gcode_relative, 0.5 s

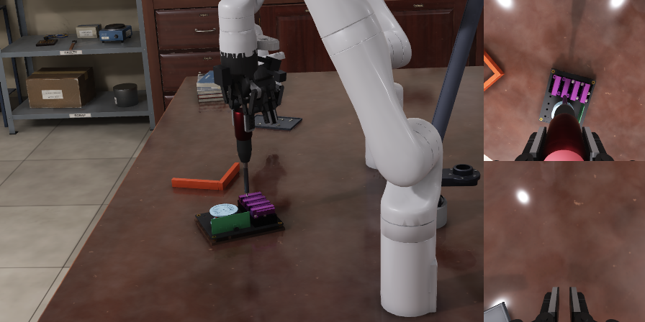R 357 -522 832, -21 23 -95, 70 71 2, 11. L 368 -5 1000, 1 -3 -100, -64 77 -3, 38. Camera 175 1571 1524, 12 -92 -36, -99 -10 -7

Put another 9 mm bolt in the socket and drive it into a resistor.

T1 G91 G1 X-15.5 Y-103.4 Z-5.8 A-8.9 B-8.3 C1.7 S11.5
T2 G91 G1 X1.9 Y6.3 Z-1.4 A0.8 B0.9 C4.4 S27.8
